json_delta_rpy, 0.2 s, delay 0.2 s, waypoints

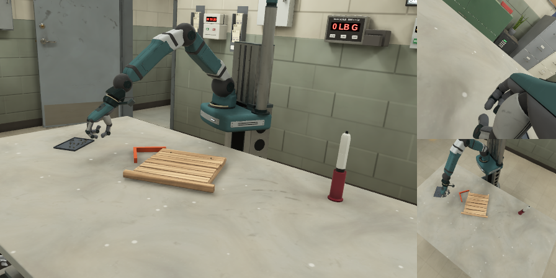R 691 202 62, -1 3 -100, 97 24 0, 4, tips 18 33 107, 18 60 108, 6 44 74. Base. Camera 905 1599 501, -42 -86 -29, -90 42 6

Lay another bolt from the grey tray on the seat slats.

{"arm": {"position": {"x": 51.3, "y": -79.2, "z": -10.0}, "rotation": {"roll": -0.3, "pitch": -0.4, "yaw": -6.9}, "grip": 0.03, "thumb": {"thumb_x": -0.5, "thumb_y": 0.5, "thumb_z": -0.3}, "index": {"index_x": -0.2, "index_y": 0.8, "index_z": -0.7}, "middle": {"middle_x": 0.0, "middle_y": 0.0, "middle_z": 0.1}}}
